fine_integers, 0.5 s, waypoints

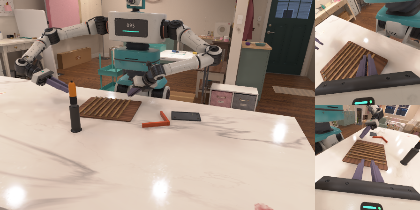R 450 -230 97, -22 87 -44, 97 24 0, 25. L 306 66 66, -34 -70 -63, -78 58 -21, 6. Base. Camera 1454 561 495, -89 -26 -37, -30 95 4
45041,-23042,9721,-13122,-16772,-8186,2453,30592,6571,6644,9539,-21614,7207,601,0,0,0

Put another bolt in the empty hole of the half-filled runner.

44950,-22993,9723,-13112,-16746,-8244,2353,29881,-4643,7144,12529,-15778,9239,0,-23,0,0
